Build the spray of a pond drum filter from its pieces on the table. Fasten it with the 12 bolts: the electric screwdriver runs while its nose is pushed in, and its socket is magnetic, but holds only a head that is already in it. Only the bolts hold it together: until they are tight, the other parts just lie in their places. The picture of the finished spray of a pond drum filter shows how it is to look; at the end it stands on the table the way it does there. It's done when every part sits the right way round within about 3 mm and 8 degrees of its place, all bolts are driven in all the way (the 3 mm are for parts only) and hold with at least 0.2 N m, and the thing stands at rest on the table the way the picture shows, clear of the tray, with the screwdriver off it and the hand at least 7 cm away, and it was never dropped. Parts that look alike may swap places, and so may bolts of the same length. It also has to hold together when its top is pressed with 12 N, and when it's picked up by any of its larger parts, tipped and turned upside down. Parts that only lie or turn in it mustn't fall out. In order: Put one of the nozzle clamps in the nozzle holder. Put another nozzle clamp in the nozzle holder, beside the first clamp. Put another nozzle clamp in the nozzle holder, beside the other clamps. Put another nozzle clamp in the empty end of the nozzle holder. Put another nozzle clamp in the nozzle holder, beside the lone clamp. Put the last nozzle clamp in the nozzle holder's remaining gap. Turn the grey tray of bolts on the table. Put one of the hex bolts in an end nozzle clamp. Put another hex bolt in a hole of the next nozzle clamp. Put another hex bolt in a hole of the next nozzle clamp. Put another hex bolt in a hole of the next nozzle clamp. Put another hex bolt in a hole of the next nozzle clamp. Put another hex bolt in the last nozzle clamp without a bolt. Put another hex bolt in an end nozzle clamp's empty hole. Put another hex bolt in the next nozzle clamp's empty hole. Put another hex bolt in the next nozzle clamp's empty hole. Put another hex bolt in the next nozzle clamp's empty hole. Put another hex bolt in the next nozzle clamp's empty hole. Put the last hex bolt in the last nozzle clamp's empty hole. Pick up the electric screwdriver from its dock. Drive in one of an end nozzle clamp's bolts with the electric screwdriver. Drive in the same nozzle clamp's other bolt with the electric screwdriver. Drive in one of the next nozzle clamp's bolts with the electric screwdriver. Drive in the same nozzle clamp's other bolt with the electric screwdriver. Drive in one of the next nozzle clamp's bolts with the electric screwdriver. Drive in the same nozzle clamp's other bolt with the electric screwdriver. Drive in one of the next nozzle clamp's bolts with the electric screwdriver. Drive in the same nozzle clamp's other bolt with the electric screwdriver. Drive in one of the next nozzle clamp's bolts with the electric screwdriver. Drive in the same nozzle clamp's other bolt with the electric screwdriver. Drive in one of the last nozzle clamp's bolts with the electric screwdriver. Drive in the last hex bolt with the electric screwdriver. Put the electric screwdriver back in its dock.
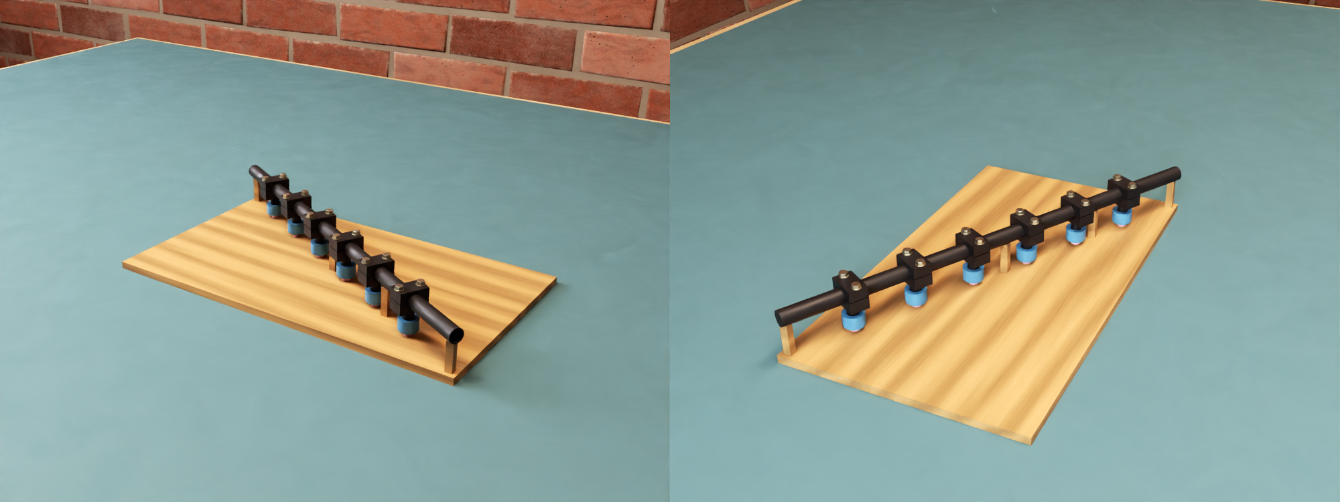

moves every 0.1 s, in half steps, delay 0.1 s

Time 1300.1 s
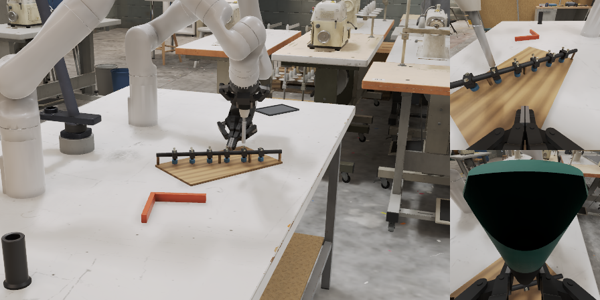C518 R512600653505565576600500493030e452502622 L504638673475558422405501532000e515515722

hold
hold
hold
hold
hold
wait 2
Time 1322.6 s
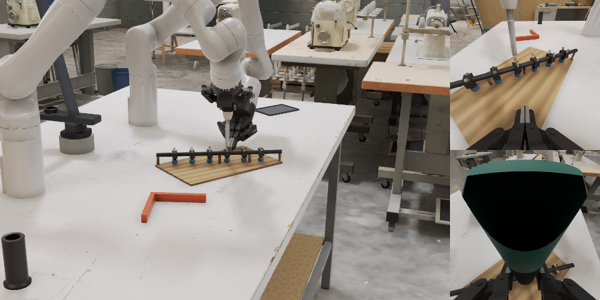C518 R501600647505565576600500493030e447497619 L504638673475558422405501532000e515515722

hold
hold
hold
hold
hold
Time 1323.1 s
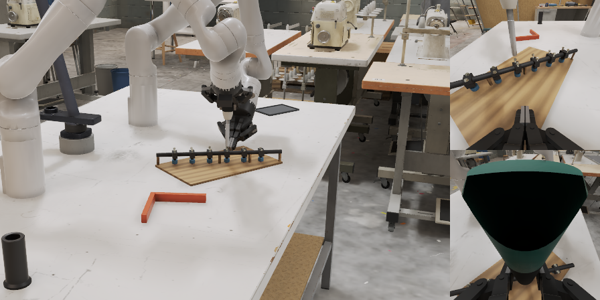C518 R501600647505565576600500493030e447497619 L504638673475558422405501532000e515515722

hold
hold
hold
hold
hold
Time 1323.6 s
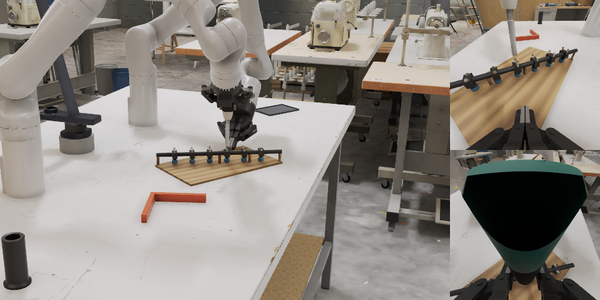C518 R501600647505565576600500493030e447497619 L504638673475558422405501532000e515515722

hold
hold
hold
hold
hold
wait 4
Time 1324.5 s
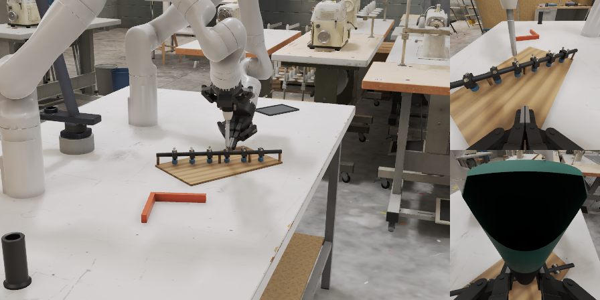C518 R501600647505565576600500493030e447497619 L504638673475558422405501532000e515515722

hold
hold
hold
hold
hold
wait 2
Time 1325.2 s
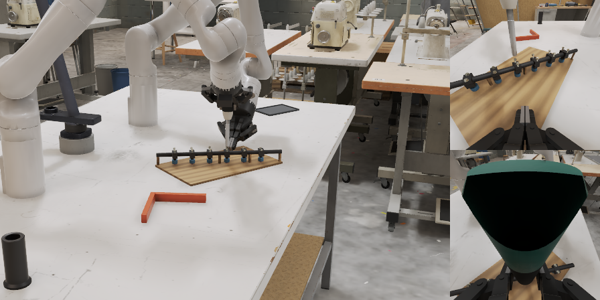C518 R501600647505565576600500493030e447497619 L504638673475558422405501532000e515515722

hold
hold
hold
hold
hold
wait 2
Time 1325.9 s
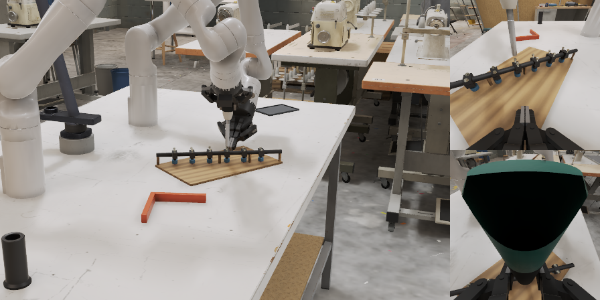C518 R501600647505565576600500493030e447497619 L504638673475558422405501532000e515515722

hold
hold
hold
hold
hold
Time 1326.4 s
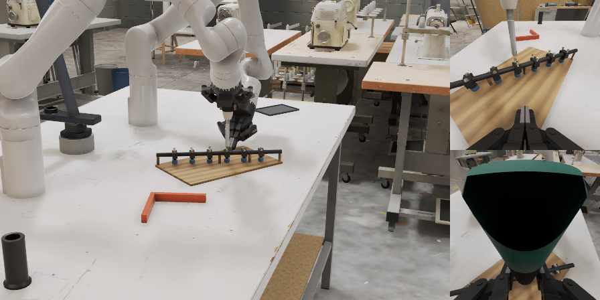C518 R501600647505565576600500493030e447497619 L504638673475558422405501532000e515515722

R500500500
R500502500
R498504501
R499506503
R501506502
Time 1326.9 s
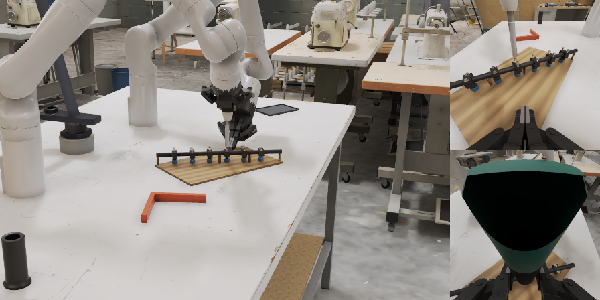C518 R500601647505565576600500493030e448497619 L504638673475558422405501532000e515515722

R500506500
R499504498
R499502498
R501500502
R501502502
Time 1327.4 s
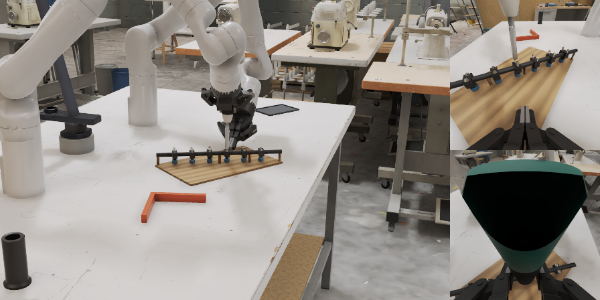C518 R500602647505565576600500493030e448498620 L504638673475558422405501532000e515515722

R501502504
hold
R503502501
hold
R502500499
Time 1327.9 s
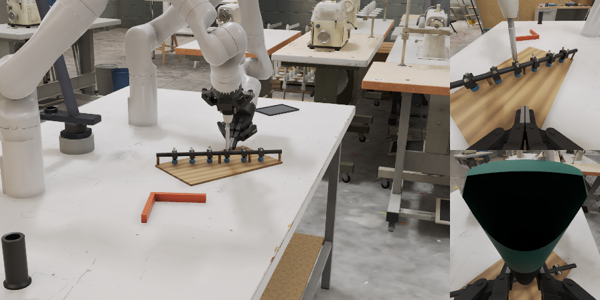C518 R501603647505565576600500493030e449498620 L504638673475558422405501532000e515515722

hold
hold
hold
hold
hold
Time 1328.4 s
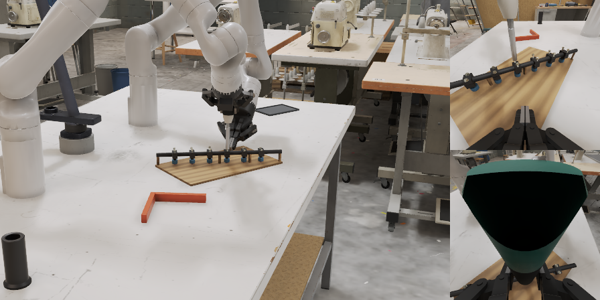C518 R501603648505565576600500493030e449498620 L504638673475558422405501532000e515515722

hold
hold
hold
hold
hold
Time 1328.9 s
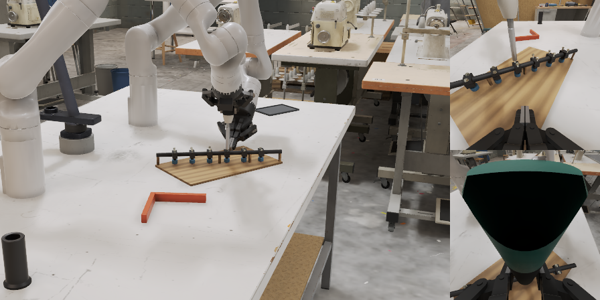C518 R501603648505565576600500493030e449498620 L504638673475558422405501532000e515515722

hold
hold
hold
hold
hold
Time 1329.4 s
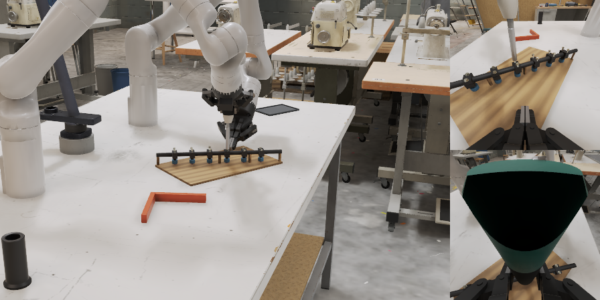C518 R501603648505565576600500493030e449498620 L504638673475558422405501532000e515515722

hold
hold
hold
hold
hold
hold
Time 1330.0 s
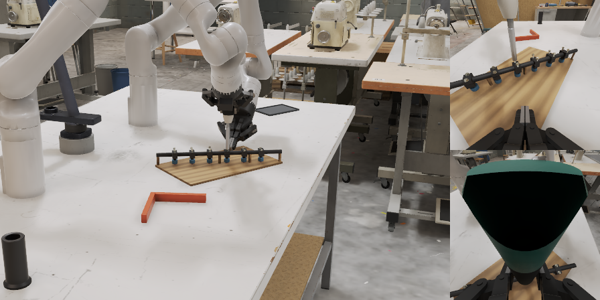C518 R501603648505565576600500493030e449498620 L504638673475558422405501532000e515515722

hold
hold
hold
hold
hold
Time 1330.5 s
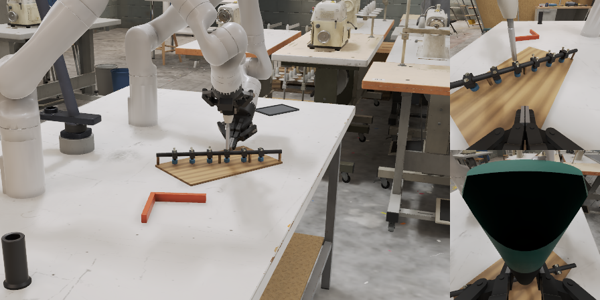C518 R501603648505565576600500493030e449498620 L504638673475558422405501532000e515515722

hold
R500500500
hold
hold
R499502498
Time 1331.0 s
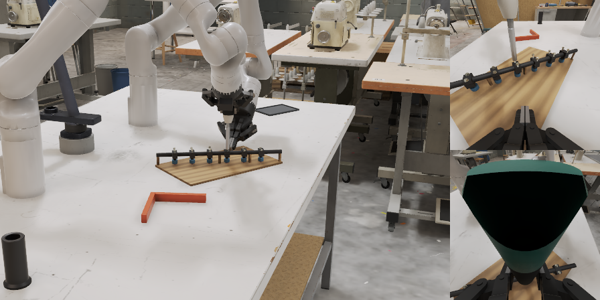C518 R501603648505565576600500493030e449498620 L504638673475558422405501532000e515515722

hold
R500504500
R502506499
R502508499
R499510498
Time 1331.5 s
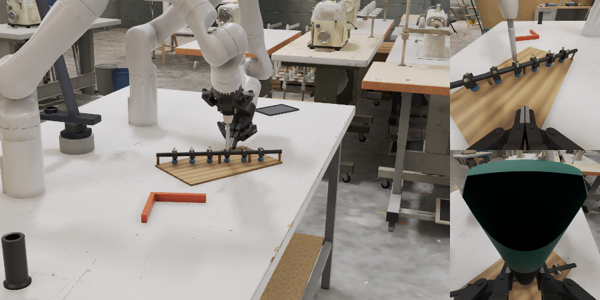C518 R501603647505565576600500493030e449498620 L504638673475558422405501532000e515515722

R499510498
hold
hold
R500508500499500498500
hold
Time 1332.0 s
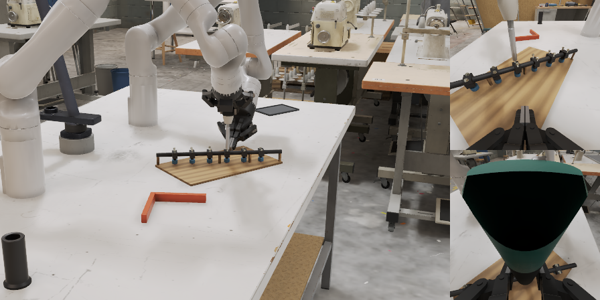C518 R501603647505565576600500493030e449499619 L504638673475558422405501532000e515515722

R500508500
hold
R500510500
hold
R500510500
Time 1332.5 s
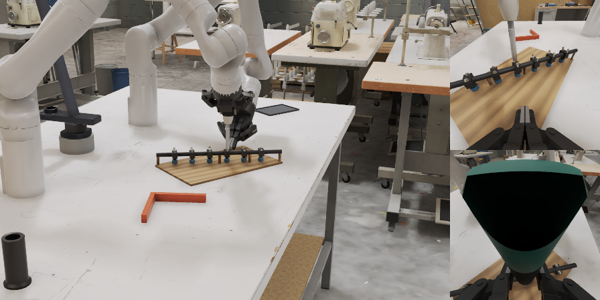C518 R501604647505565576600500493030e449499619 L504638673475558422405501532000e515515722

hold
R500510500
hold
hold
hold
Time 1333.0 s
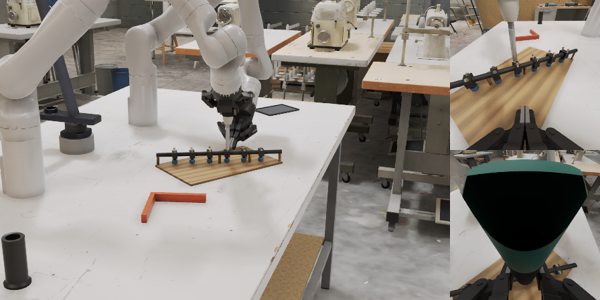C518 R501604647505565576600500493030e449499619 L504638673475558422405501532000e515515722

hold
hold
hold
hold
hold
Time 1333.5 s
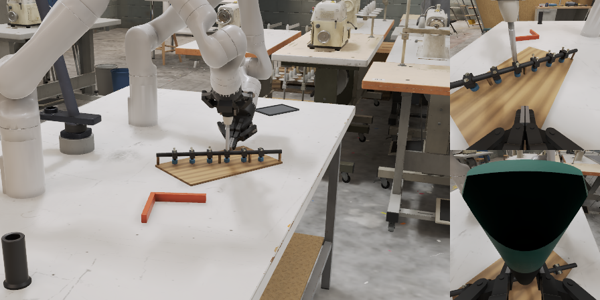C518 R501604647505565576600500493030e449499619 L504638673475558422405501532000e515515722

R500510500
hold
hold
hold
hold
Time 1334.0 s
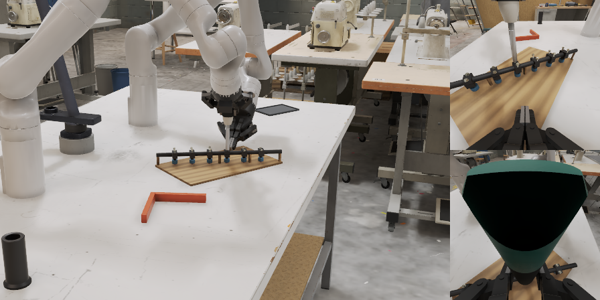C518 R501604647505565576600500493030e449499619 L504638673475558422405501532000e515515722

R500510500
hold
hold
hold
hold
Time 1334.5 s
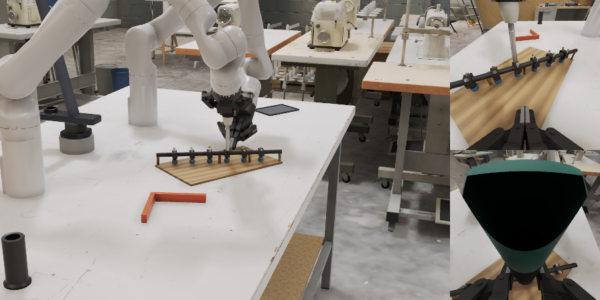C518 R501604647505565576600500493030e450499619 L504638673475558422405501532000e515515722

hold
hold
R502508499
hold
hold
